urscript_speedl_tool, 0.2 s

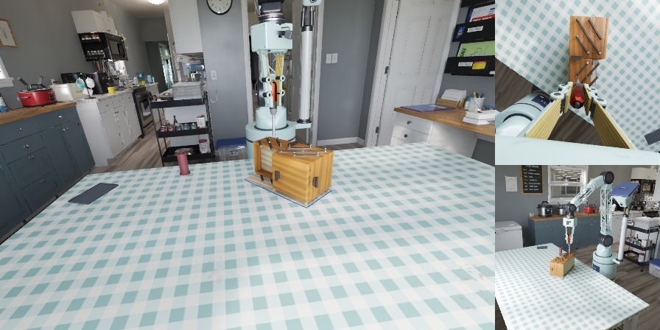R 87 123 884, 0 100 -1, -81 0 -59, 27. Base. Camera 430, -2 39 92, 100 6 0

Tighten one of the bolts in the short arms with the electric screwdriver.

speedl(in_tool([-0.011, -0.029, 0.014, 0.00, 0.00, 0.00]), a=5)
rq_move(254)
set_base([0.000, 0.000, 0.00])
